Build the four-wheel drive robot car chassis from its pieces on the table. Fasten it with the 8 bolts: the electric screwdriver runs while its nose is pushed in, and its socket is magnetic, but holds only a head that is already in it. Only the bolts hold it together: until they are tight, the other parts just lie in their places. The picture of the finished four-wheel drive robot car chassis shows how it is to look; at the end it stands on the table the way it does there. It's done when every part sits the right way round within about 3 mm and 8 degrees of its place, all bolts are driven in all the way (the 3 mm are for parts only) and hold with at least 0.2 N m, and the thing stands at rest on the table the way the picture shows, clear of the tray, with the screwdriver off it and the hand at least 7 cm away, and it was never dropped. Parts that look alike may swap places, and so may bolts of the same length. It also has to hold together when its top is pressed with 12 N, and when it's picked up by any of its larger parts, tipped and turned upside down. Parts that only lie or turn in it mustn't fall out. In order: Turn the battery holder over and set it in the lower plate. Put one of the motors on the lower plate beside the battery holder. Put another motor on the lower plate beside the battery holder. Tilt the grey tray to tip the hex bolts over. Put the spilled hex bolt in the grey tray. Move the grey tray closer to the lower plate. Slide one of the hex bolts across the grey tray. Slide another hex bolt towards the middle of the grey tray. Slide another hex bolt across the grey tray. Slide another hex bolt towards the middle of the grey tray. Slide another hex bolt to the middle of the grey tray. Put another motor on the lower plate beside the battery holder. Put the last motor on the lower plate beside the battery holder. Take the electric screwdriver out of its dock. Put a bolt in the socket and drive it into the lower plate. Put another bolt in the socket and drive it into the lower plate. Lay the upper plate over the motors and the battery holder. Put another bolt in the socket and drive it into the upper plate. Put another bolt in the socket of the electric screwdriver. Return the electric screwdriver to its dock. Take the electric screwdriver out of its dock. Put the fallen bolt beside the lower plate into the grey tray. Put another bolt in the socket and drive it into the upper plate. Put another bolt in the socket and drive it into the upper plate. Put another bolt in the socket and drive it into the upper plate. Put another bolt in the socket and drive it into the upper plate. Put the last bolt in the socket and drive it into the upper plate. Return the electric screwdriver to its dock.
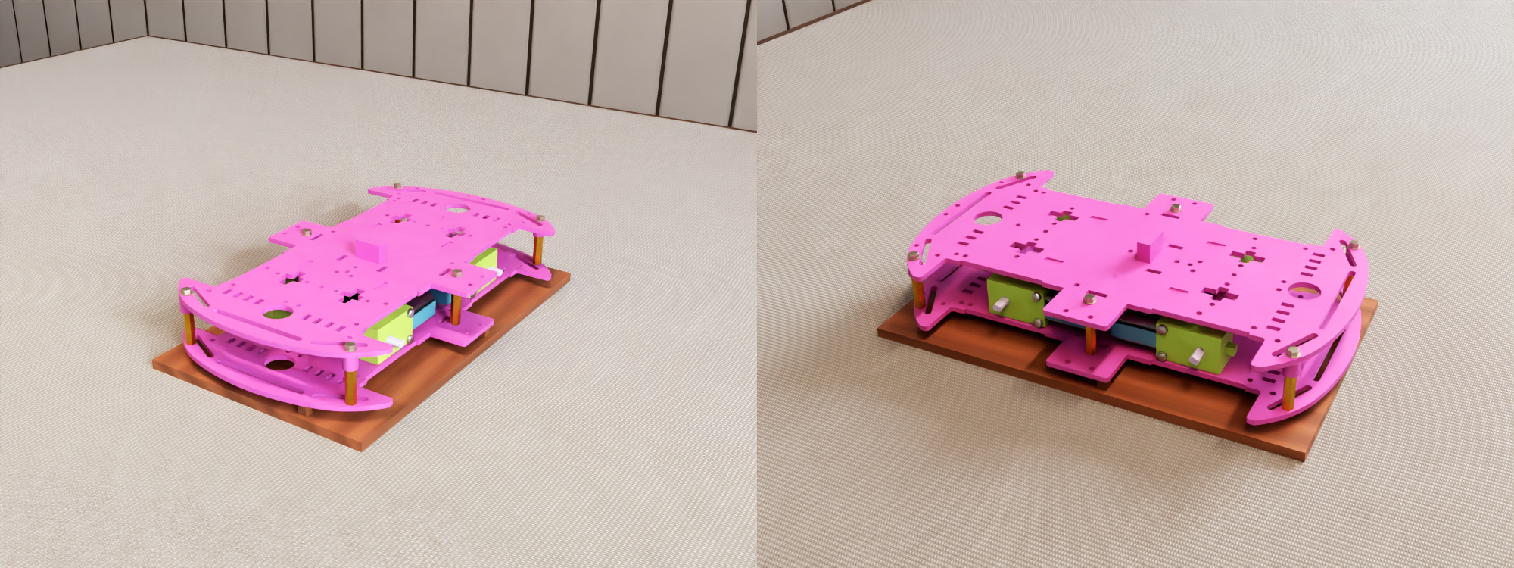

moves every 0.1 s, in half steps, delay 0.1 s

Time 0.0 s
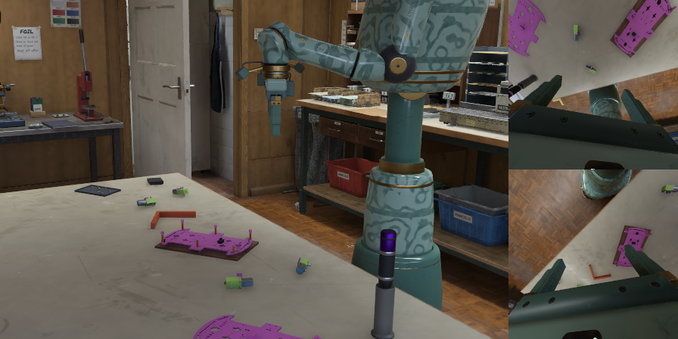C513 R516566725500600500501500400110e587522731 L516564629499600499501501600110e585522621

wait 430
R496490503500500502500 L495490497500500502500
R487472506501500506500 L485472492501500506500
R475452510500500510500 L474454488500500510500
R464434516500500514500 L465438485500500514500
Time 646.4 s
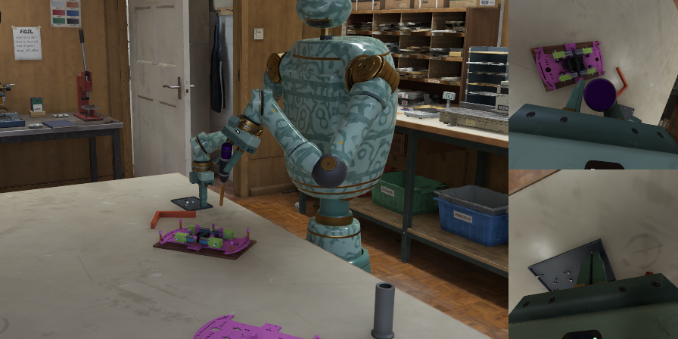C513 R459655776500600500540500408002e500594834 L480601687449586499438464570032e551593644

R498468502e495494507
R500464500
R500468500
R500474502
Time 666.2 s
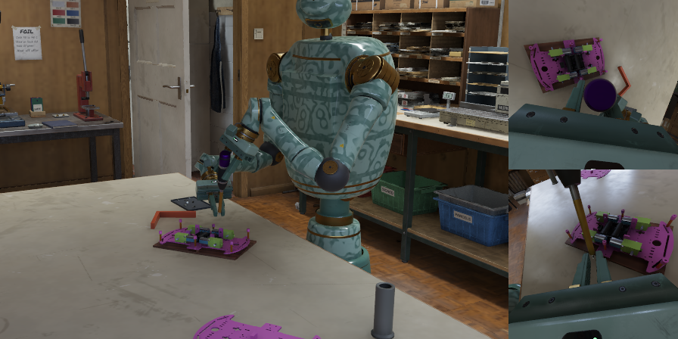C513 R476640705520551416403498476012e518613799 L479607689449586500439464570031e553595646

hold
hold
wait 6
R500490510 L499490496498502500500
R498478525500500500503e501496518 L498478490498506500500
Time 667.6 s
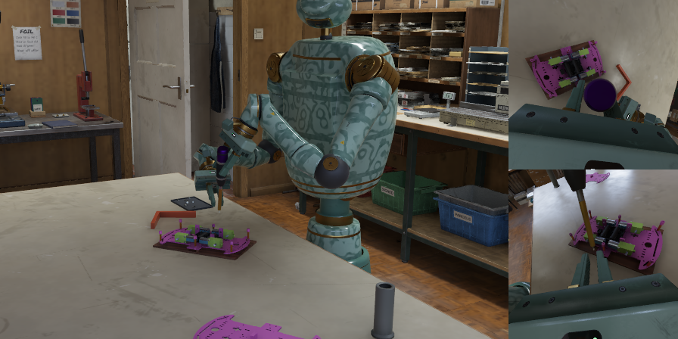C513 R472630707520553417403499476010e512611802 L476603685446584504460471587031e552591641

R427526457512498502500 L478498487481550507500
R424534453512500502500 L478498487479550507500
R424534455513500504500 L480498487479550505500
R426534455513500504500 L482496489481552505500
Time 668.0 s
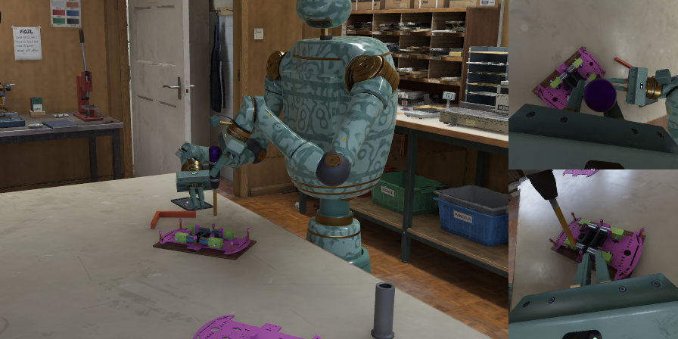C513 R455637696520561423403500475010e497607787 L471603682446583512498485599031e552588637

R431534460513502504500 L482500489481552507500
R440536465511502504500 L480506487479550507500
R458536476507502505500 L487514492485538506500
R478536489505502503500 L495522497492518503500
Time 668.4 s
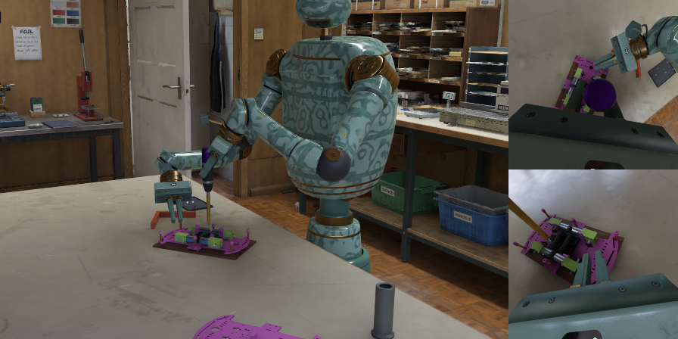C513 R443644689519566427403500475010e487600774 L467605679447583519531498595031e552585634

R493524497 L502518498498506500500
R500510500
R500502500 L502500500
hold
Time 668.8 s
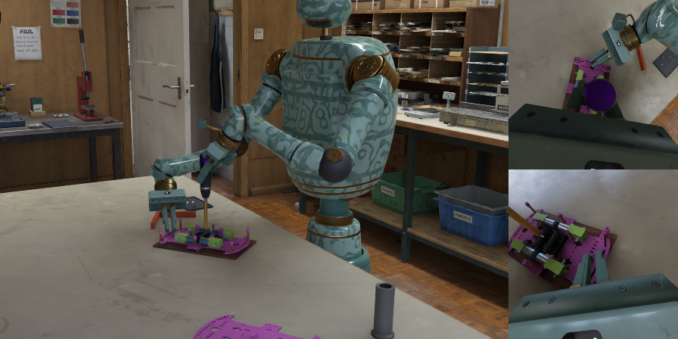C513 R441648688518567428403499475010e487600772 L466608679448583520536500593031e553586635

L502498502
hold
hold
hold
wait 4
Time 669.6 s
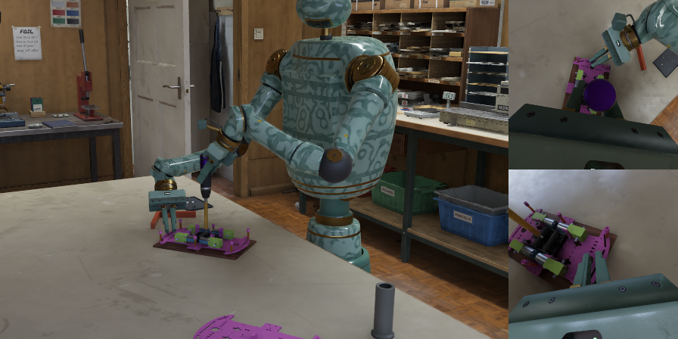C513 R441648688517567428403499476010e487600772 L466608679448583520536500593031e553586635

hold
hold
hold
hold
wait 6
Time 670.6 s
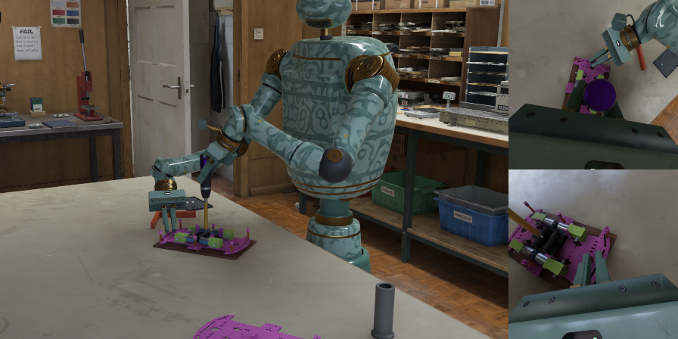C513 R441648688517567428403499476010e487600772 L466608679448583520536500593031e553586635

hold
hold
hold
hold
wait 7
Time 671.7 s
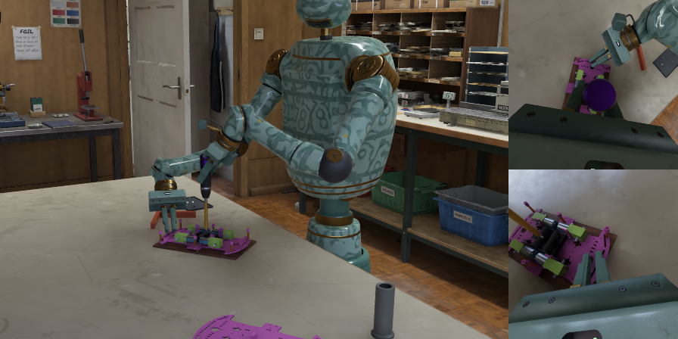C513 R441648688517567428403499476010e487600772 L466608679448583520536500593031e553586635

hold
hold
hold
hold
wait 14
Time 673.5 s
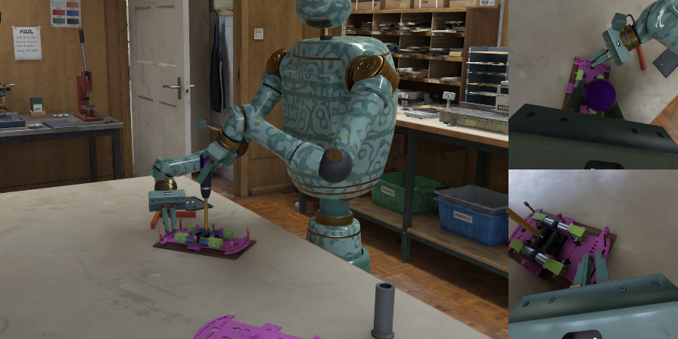C513 R441648688517567428403499476010e487600772 L466608679448583520536500593031e553586635

hold
hold
hold
hold
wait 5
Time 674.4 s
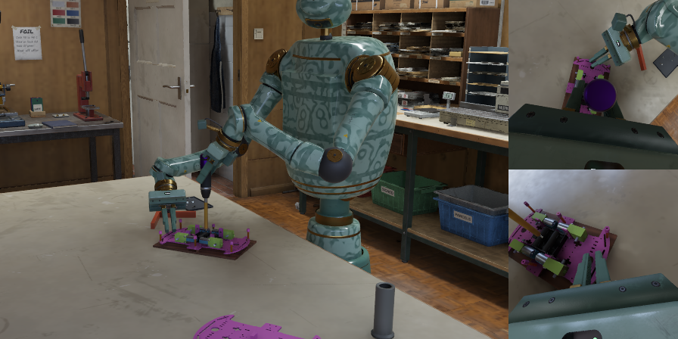C513 R441648688517567428403499476010e487600772 L466608679448583520536500593031e553586635

R500502500 L502506502
R498506502 L502516502
R498508502 L502518502
R500508502 L502518502
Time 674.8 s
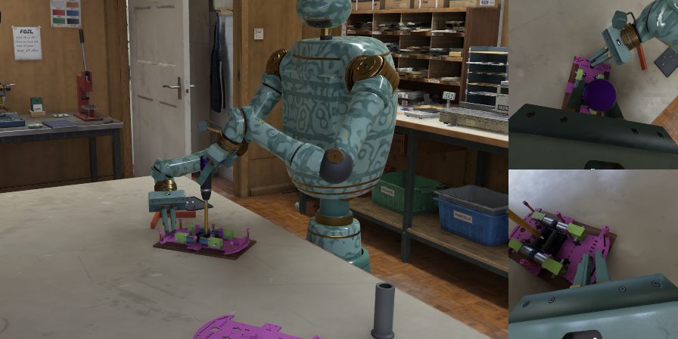C513 R441650688517567428403499476010e486599772 L466611679448583520536500593031e554588635

L500512502
L500504500
L500500500
hold
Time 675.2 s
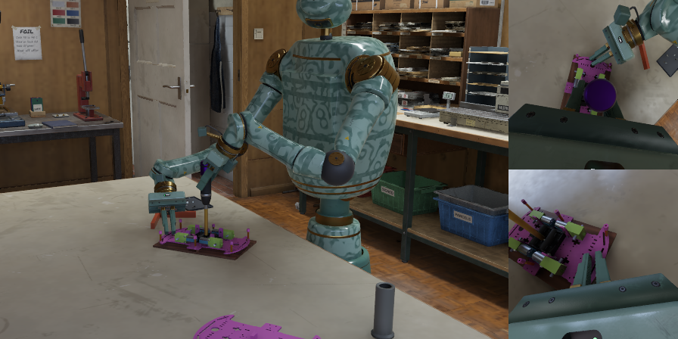C513 R441650688517567428403499476010e486599772 L466614679448583520536500593031e555589636

L502498500
L502498500
hold
hold
hold
hold
hold
hold
hold
L500498500
L500500500
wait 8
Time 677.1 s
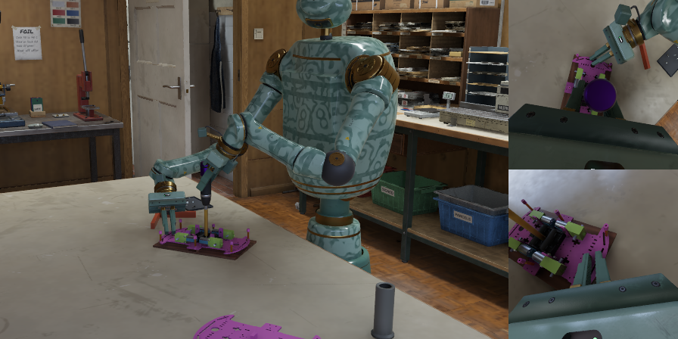C513 R441650688517567428403499476010e486599772 L466614679448583520536500593031e555589636

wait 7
L500502500
hold
L500500500
L500500498
L497500496
L497502496498500500500
hold
L500500498
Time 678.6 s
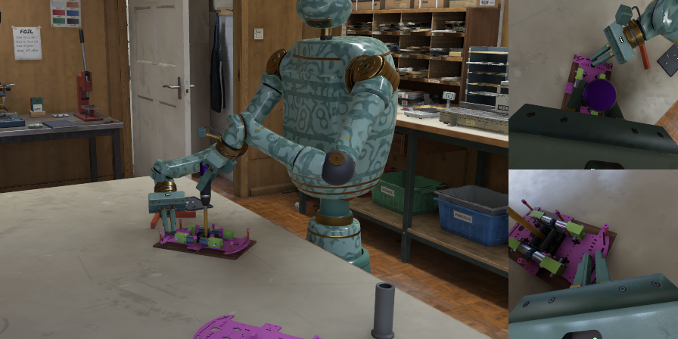C513 R441650688517567428403499476010e486599772 L466614679448583520536500593031e555589636

L499500496
hold
L500498500
L500498502
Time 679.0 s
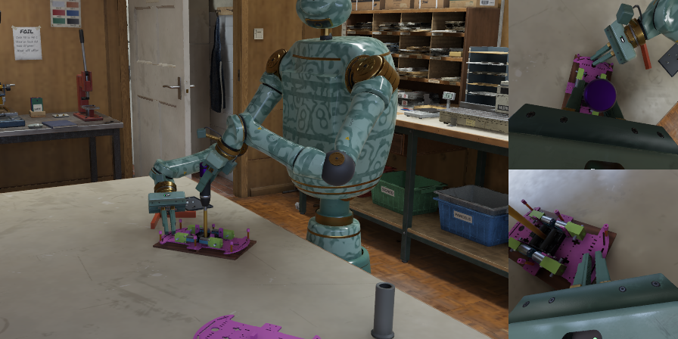C513 R441650688517567428403499476010e486599772 L466614678448583520536500593031e555589636

L501500504
L501502504
hold
L503500504
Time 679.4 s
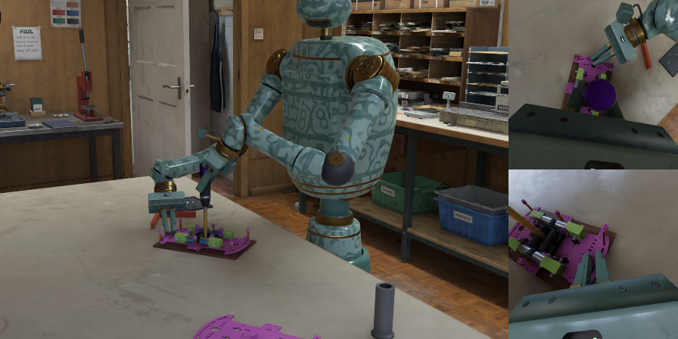C513 R441650688517567428403499476010e486599772 L466615679448583519536501593031e555589636

L503502504
L502502502
L502502500
L502504498
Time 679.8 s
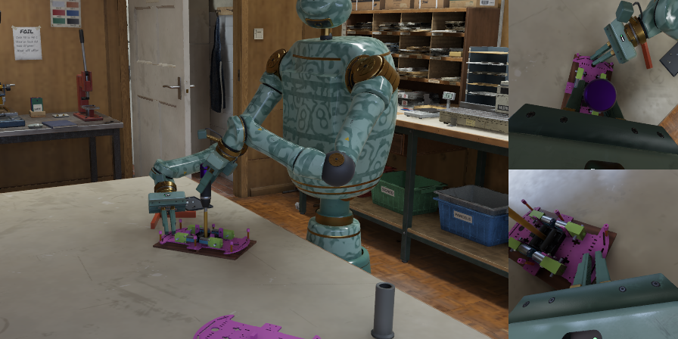C513 R441650688517567428403499476010e486599772 L466615679447583519536501593031e555589636

hold
L499502496
hold
L499502496
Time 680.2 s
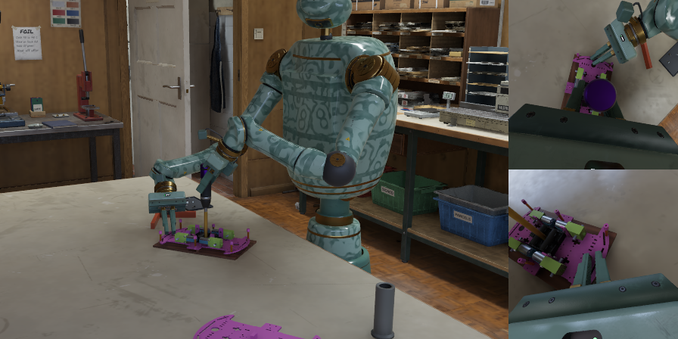C513 R441650688517567428403499476010e486599772 L466615678448583520536500593031e555589636

hold
L500502498
L500502500
hold
L500500502
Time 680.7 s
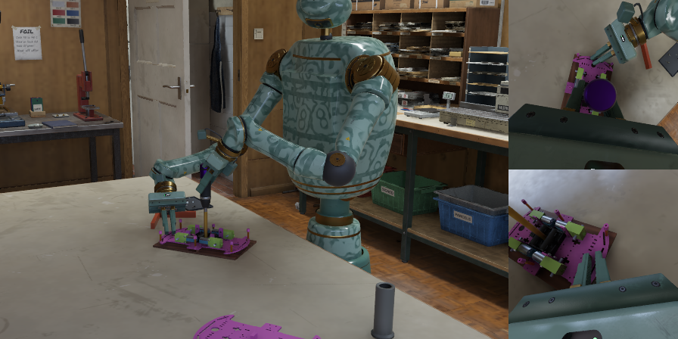C513 R441650688517567428403499476010e486599772 L466615678448583520536500593031e555589636

hold
hold
hold
hold
Le493462465
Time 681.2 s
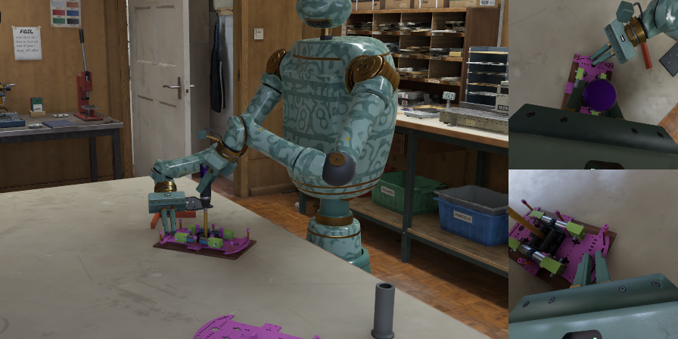C513 R441650688517567428403499476010e486599772 L466615679448583520536500593031e555589636

hold
hold
hold
L500502500
L500506500
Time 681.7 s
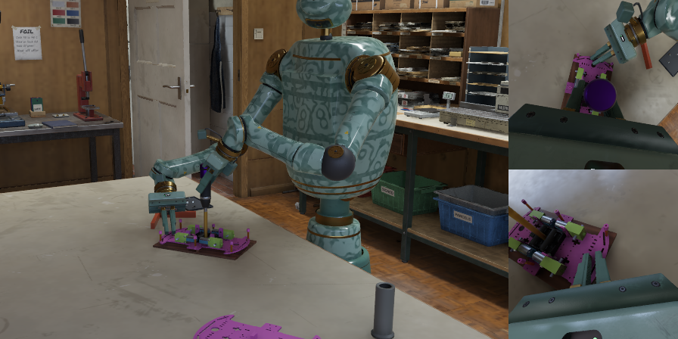C513 R441650688517567428403499476010e486599772 L466615679448583520536500593031e554584632

L500508500
L500508500
hold
L500508500
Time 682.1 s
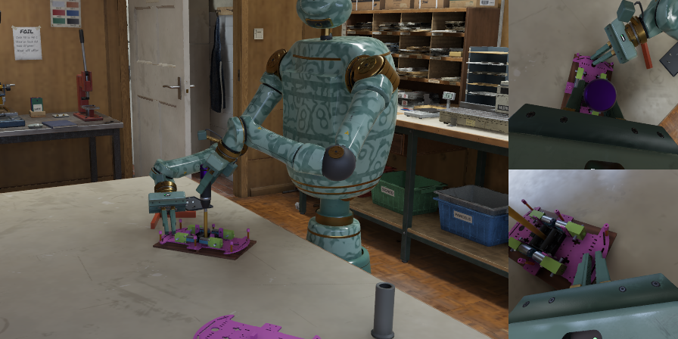C513 R441650688517567428403499476010e486599772 L466616679448583520536500593031e554585632

hold
L500508500
L500508500
L500508500
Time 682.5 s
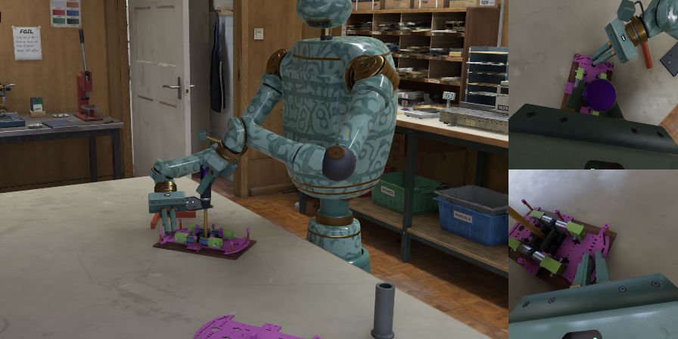C513 R441650688517567428403499476010e486599772 L466616679447583520536500593031e555585632

L500508500
L500510500
hold
hold
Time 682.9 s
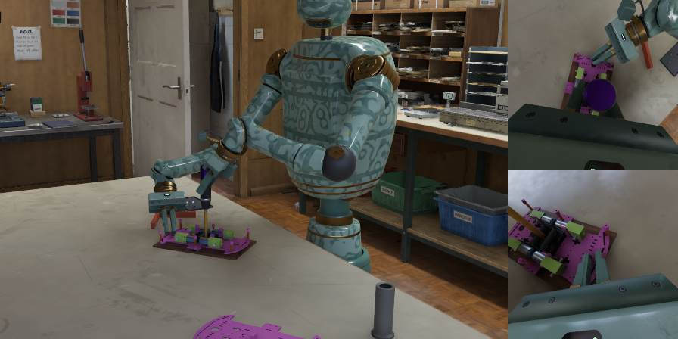C513 R441650688517567428403499476010e486599772 L466617679447583520536500593031e555585632

hold
L500510500
hold
hold
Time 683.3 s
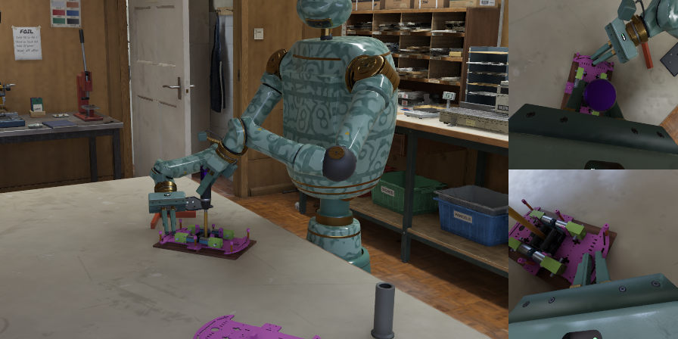C513 R441650688517567428403499476010e486599772 L466617679447583520536500593031e555585632

hold
hold
L500510500
hold
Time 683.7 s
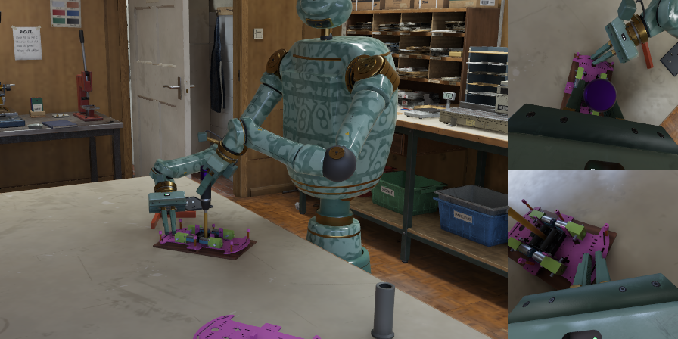C513 R441650688517567428403499476010e486599772 L466617679447583520536500593031e555585632

hold
hold
L500510500
hold
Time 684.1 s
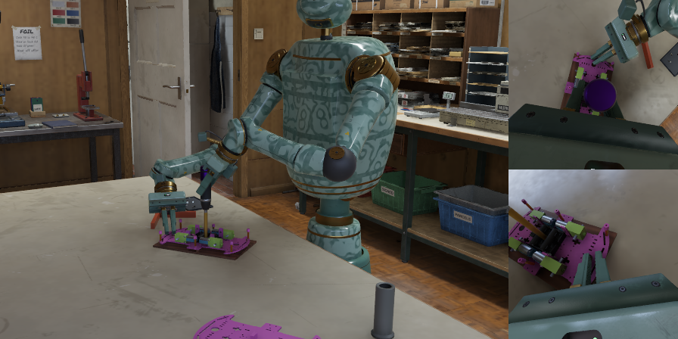C513 R441650688517567428403499476010e486599772 L466617679447583520536500593031e555585632

hold
hold
hold
Le496484488
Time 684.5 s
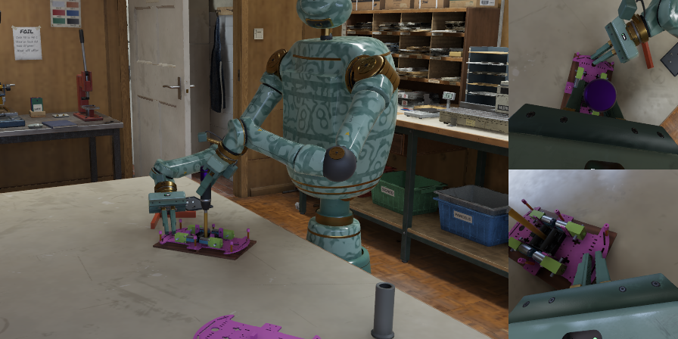C513 R441650688517567428403499476010e486599772 L466617679447583520536500593031e555585632

hold
hold
hold
hold
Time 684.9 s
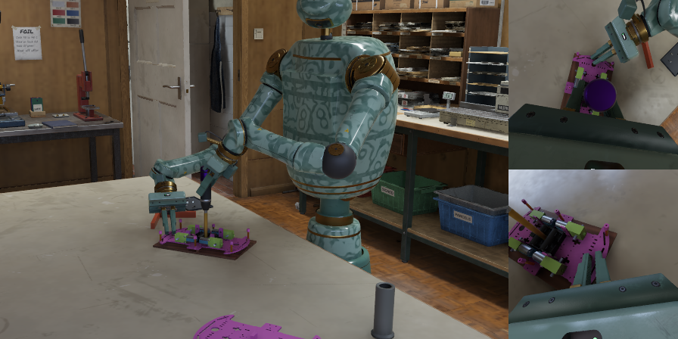C513 R441650688517567428403499476010e486599772 L466617679447583520535500594031e554583630

L500510500
hold
hold
hold
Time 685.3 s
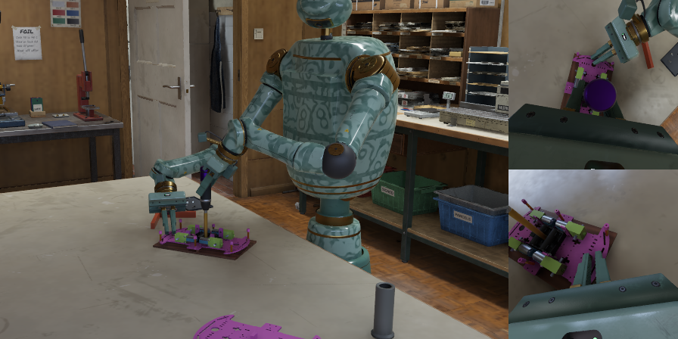C513 R441650688517567428403499476010e486599772 L466617679447583520536500593031e554583630

hold
hold
hold
hold
L500508500
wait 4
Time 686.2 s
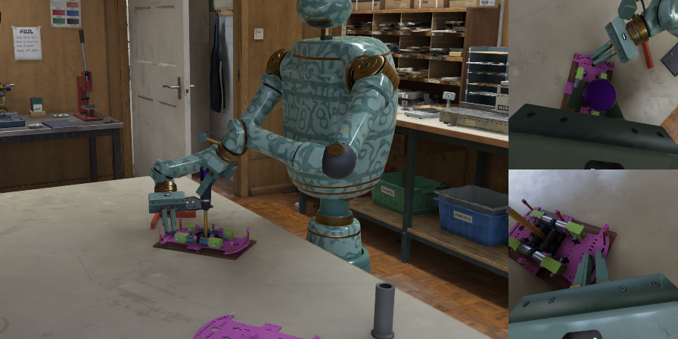C513 R441650688517567428403499476010e486599772 L466617679447583520536501593031e554583630

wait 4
L500506498
L500502498
L500498500
L500496500
